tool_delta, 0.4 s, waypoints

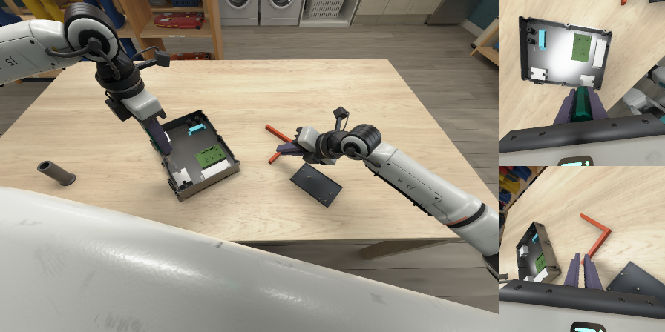R 110 495 382, -48 73 48, 78 61 -14, 11. L -230 386 316, 1 100 0, 75 -1 -66, 29. Base. Camera 570, 0 84 54, 100 0 0

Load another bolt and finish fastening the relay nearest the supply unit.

R494519491484494530500 L500500499500500500471
